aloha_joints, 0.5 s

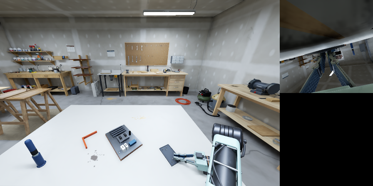R joints 38 70 -14 88 70 92 16, 477 -138 23, 36 88 -30, -92 38 0, 11. Torso joints 306. Base. Camera 13 135 720, 93 0 -37, 0 -100 0
[0.659, 1.228, -0.246, 1.533, 1.227, 1.613, 0.287, 0.08, 0.306, 0.000, 0.000, 0.000]

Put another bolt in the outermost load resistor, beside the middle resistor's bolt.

[0.660, 1.237, -0.245, 1.526, 1.228, 1.606, 0.287, 0.08, 0.306, 0.000, 0.000, 0.000]
